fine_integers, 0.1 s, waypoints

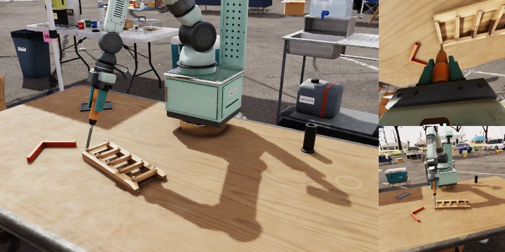R 402 -203 181, 36 -9 -93, 27 96 1, 34. Camera 1232 675 616, -78 -47 -40, -52 86 0
40207,-20276,18096,3734,27413,-614,3399

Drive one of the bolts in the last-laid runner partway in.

38054,-19735,18069,3623,26506,-722,0
